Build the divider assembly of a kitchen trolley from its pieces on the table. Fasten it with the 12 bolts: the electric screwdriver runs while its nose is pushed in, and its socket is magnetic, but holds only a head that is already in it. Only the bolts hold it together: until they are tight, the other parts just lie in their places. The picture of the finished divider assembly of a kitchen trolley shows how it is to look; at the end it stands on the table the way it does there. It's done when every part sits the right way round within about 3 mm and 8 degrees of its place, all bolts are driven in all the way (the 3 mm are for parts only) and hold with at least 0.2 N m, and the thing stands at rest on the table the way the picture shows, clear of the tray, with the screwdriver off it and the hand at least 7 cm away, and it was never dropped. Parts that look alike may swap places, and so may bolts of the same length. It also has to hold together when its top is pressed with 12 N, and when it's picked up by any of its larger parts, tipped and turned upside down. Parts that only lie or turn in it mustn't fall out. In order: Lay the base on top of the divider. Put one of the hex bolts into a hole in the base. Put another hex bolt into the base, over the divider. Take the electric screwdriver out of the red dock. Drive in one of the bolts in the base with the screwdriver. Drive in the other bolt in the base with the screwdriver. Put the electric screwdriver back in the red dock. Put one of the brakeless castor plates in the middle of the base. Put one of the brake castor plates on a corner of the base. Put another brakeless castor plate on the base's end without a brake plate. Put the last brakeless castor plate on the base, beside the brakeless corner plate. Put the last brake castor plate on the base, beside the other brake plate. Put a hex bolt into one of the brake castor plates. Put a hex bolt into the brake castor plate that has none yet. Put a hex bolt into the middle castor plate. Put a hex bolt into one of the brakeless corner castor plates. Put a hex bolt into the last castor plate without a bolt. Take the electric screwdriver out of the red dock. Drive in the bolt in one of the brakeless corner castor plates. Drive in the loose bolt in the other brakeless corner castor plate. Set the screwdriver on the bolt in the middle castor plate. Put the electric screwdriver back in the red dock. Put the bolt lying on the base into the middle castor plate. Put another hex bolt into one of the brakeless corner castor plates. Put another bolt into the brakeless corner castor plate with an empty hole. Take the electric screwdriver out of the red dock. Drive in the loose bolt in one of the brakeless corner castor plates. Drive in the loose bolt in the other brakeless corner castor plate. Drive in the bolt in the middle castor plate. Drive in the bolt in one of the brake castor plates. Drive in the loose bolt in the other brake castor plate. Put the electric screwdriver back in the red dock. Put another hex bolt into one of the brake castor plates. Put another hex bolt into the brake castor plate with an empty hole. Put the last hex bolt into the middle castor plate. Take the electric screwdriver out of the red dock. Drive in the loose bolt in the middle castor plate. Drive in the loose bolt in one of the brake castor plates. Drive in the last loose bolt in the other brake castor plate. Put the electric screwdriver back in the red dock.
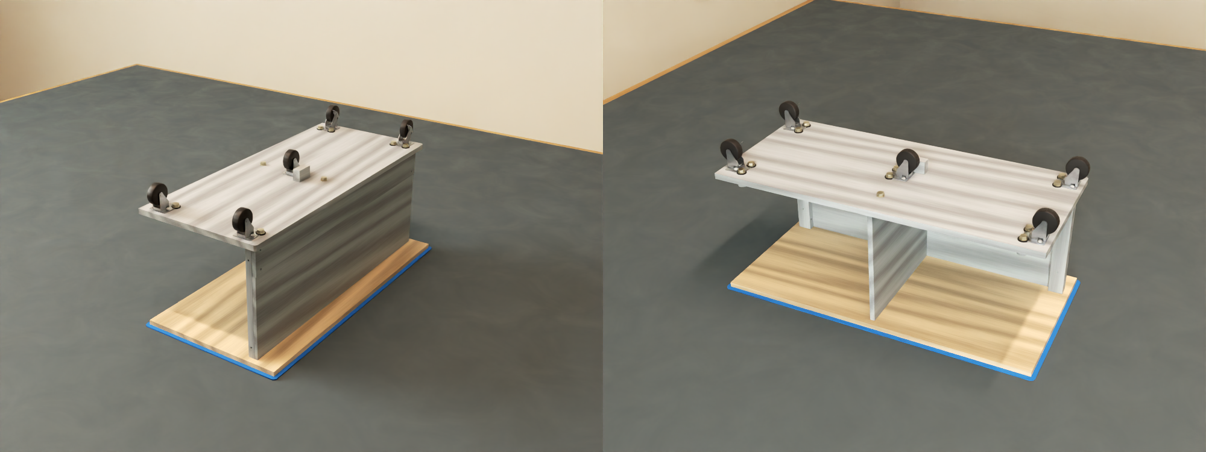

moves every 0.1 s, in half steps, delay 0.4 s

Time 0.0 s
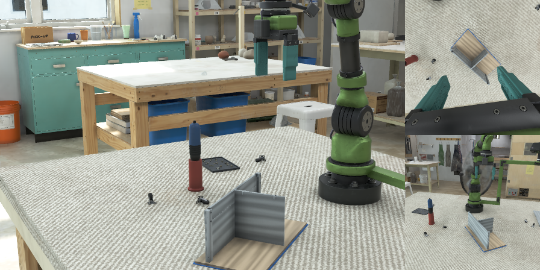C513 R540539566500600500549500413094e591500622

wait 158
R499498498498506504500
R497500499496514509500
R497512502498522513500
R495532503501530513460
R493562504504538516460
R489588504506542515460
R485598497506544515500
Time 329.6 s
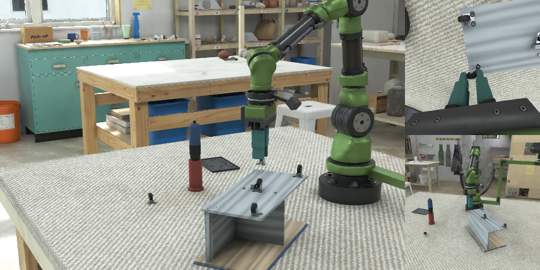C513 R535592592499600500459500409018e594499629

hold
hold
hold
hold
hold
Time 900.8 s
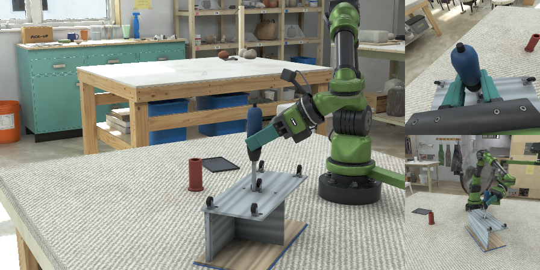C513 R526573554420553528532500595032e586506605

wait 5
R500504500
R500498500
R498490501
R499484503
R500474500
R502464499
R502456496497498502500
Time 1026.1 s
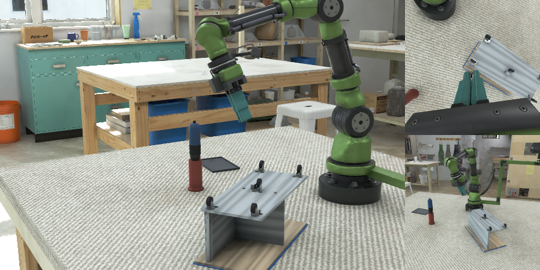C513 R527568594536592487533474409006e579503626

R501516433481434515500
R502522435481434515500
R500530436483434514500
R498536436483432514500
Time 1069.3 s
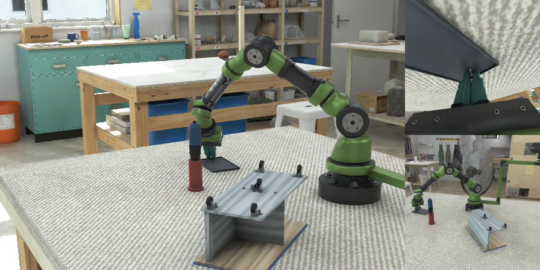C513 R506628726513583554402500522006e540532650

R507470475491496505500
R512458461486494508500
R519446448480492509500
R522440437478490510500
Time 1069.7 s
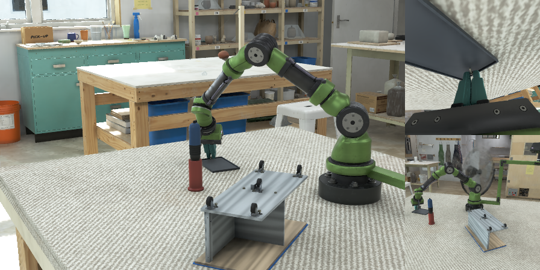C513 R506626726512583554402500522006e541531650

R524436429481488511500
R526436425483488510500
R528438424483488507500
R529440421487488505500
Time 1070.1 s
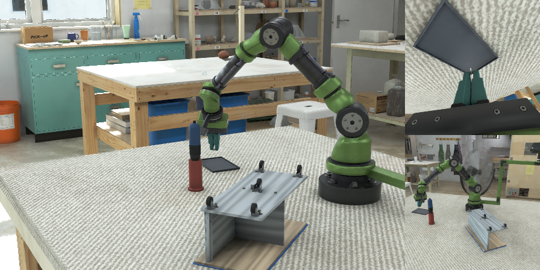C513 R509616716504590544402496517006e551519649

R530442419491486505500
R532446415496486505500
R531452413500486504500
R531458413505486501500
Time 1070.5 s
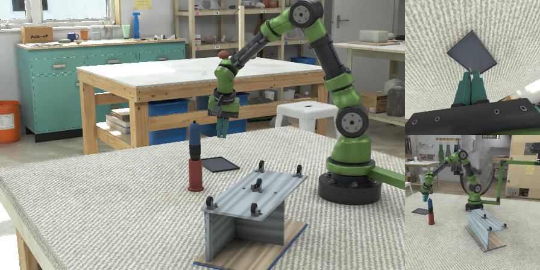C513 R515602699493594533401490508006e570506644

R531462413510486501500
R532464410514486501500
R532468410517486502500
R529472410522486501500e560506489
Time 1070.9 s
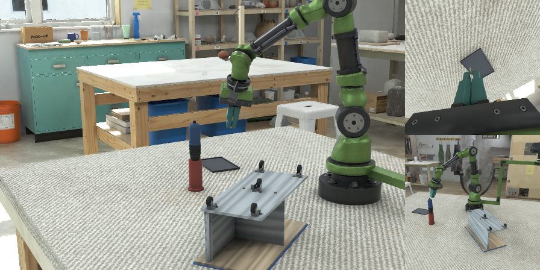C513 R522590681486594531401486497006e591500637

R526476409523486500500
R525476410526486501500
R521478407526484506500
R517478405525484507500
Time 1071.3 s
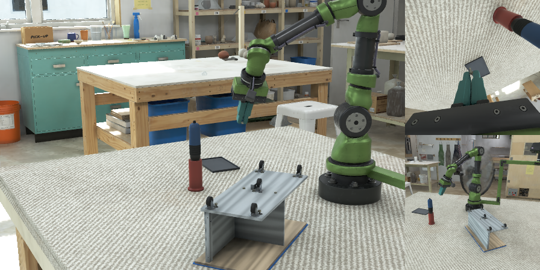C513 R529583661481590540402486484006e609499634

R512478403523484508500
R506478402519484510500
R504480399515484510500
R501484398512484509500
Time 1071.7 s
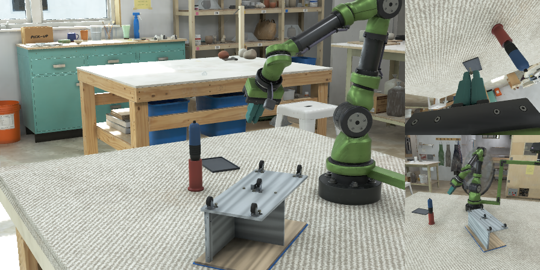C513 R534578641473580554405488470006e617501632

R499490397509482508500
R496500396505482504500
R493512396500482500500
R491526399497484495500
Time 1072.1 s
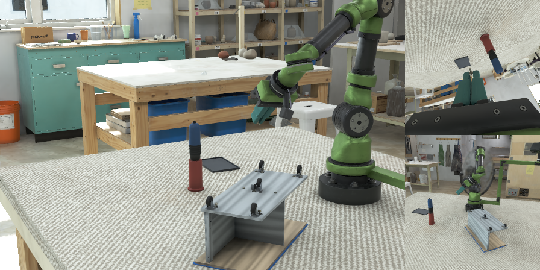C513 R535573619461569561411486457006e612500631

R488538403494486490500
R486552411491486484500
R486560423491488480500
R487560436491492480500
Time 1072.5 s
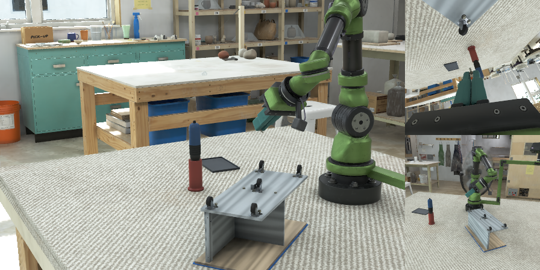C513 R534574596451566557417486445006e595500626

R487556450491494480500e439532475
R491548464492494482500
R494538473494496485500
R497526483497498490500
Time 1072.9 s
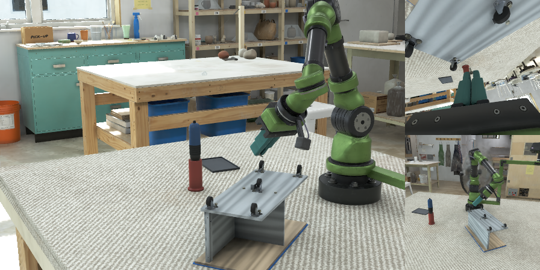C513 R531585578456575549421493439006e576505617

R499518494
R500512500
R500508500
R500504500
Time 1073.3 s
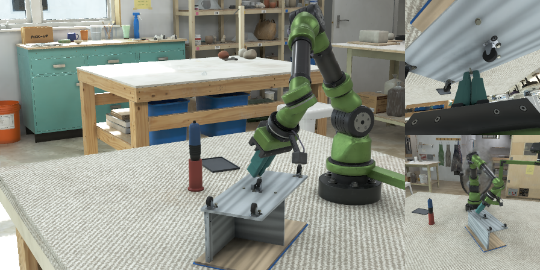C513 R529595570464582544423500437006e565511612

R500502500
R500502500500500500514
R500502500500500500506
hold
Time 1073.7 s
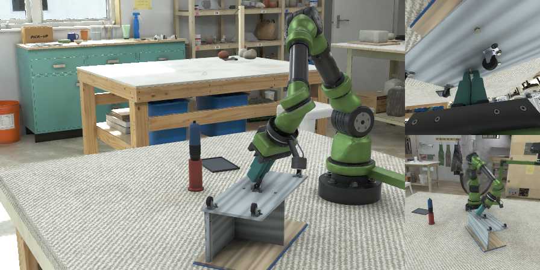C513 R529597569465583543423500437006e564512611

hold
hold
hold
hold
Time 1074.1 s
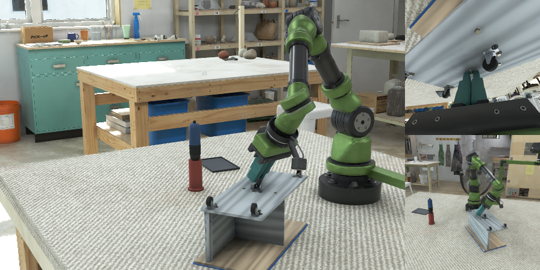C513 R529598569465583543423500437006e563512611

hold
hold
hold
hold
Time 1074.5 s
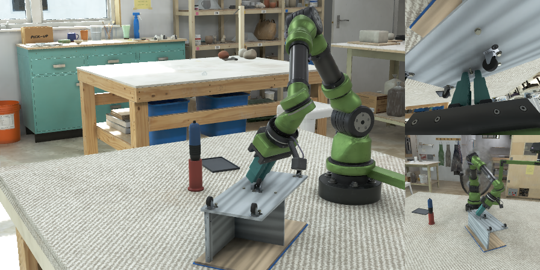C513 R529598569464583543423500437012e563512611

hold
hold
hold
hold
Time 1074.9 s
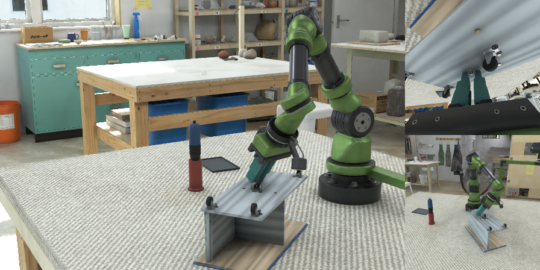C513 R529598569464583543423500437012e563512611

hold
hold
hold
hold
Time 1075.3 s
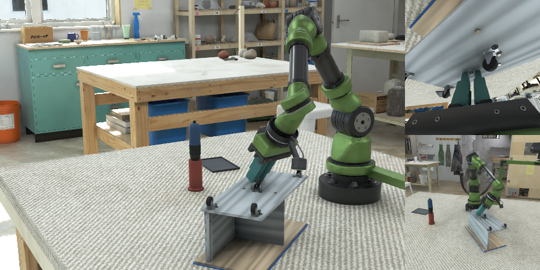C513 R529598569465583543423500437012e563512611

hold
hold
hold
hold
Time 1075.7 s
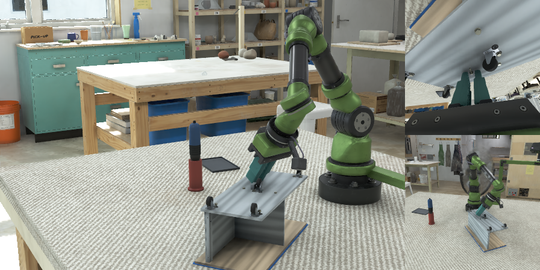C513 R529598569465583543423500437012e563512611

hold
hold
hold
hold
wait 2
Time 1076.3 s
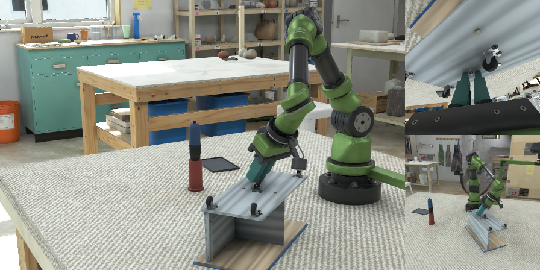C513 R529598569465583543423500437012e563512611

hold
hold
hold
hold
R500498500496500498500
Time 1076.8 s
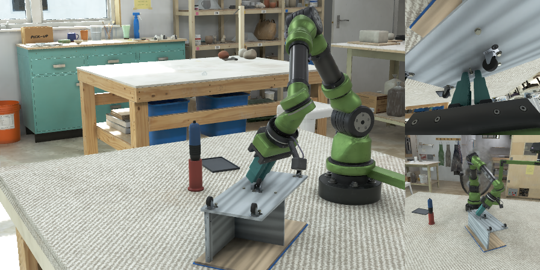C513 R529598569465583543423500437012e563512611

R501496497491500492500
R502496496478498482500
R506498494467498470500
R506502494457498460500e492490574
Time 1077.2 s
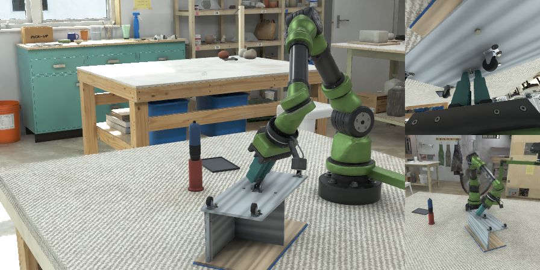C513 R529598569465583543423500437012e563512611

R508504493446498455500
R508502493442498450500e470512596
R505496493441498449500
R503492494441500449500
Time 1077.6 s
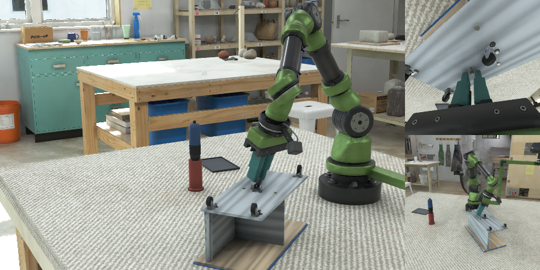C513 R530597568480595525423501436012e564510619

R502490496442500448500e431576604
R502492496442498448500
R502496496442498448500
R502498499446500450500e451600563
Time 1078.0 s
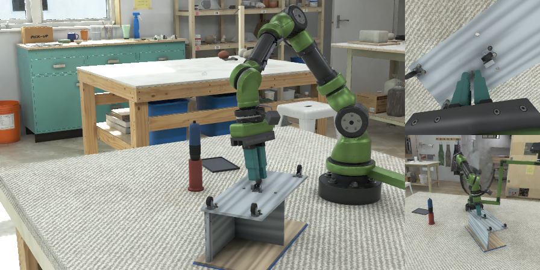C513 R532597567516597482424500435012e558512639

R500500500453500458500e468574537
R500502500464500470500e479550516
R500504500477500481500
R500506500490500490500e492516502
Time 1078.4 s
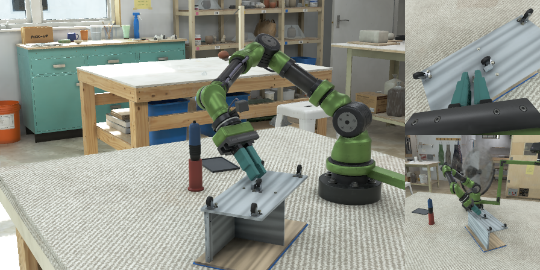C513 R532595566550566444425500434012e543532660

hold
R502502499e500490493
R500502500500500500500
hold
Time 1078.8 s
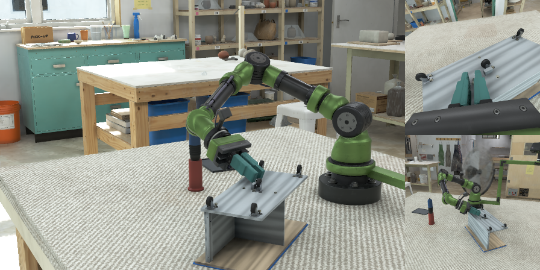C513 R532596566560540431425500434012e538545666

hold
hold
R502500499500500500488
hold
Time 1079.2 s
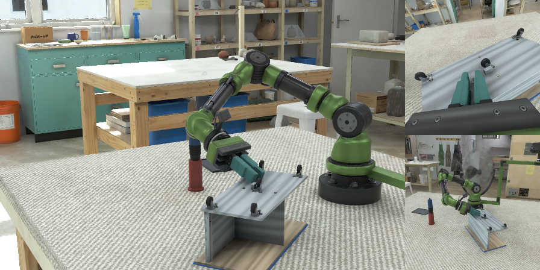C513 R532596566561539431425500434012e538545665

hold
hold
hold
hold
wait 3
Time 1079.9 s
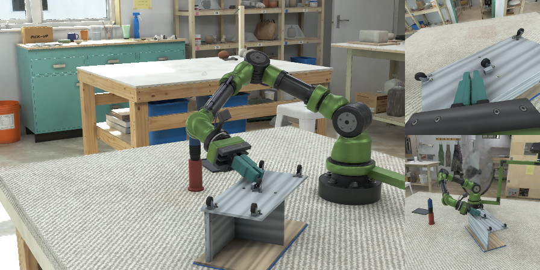C513 R532596566561539431425500434006e538545665

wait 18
R500498500
R500496500e503486494
R500490500
R500486500e507476489
R501476497511498503500
R501466490526496508500e526424444
R504450479540494514500
R506438474553494520500
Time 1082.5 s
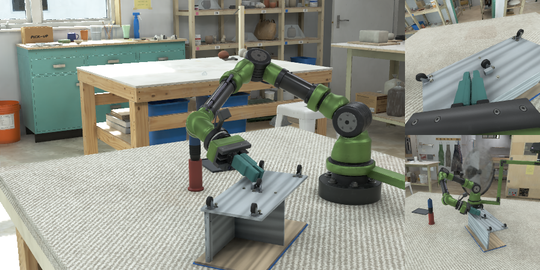C513 R532595566561539431425500434006e539543664

R510436469561502525500
R511442466561510530500
R512458465552522535500
R513476463540532542500
